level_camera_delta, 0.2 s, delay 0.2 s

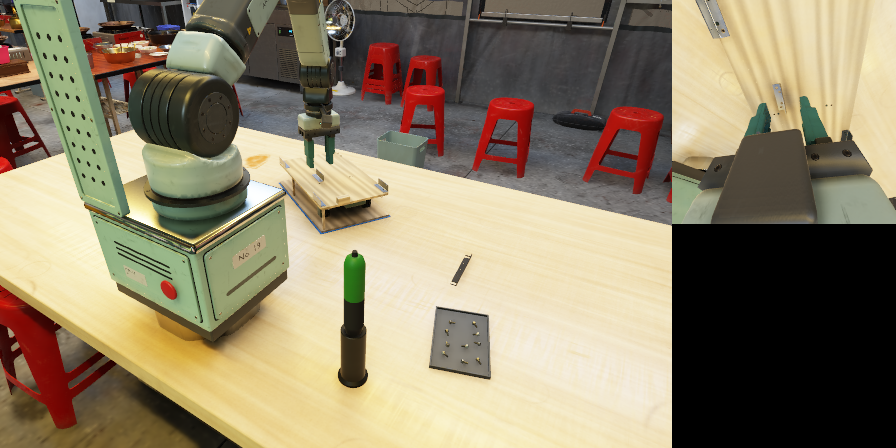R -46 461 1094, 0 100 0, 91 0 42, 44. Camera 579, 0 51 86, 100 1 0

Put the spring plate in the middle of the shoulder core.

R541476469500512500500
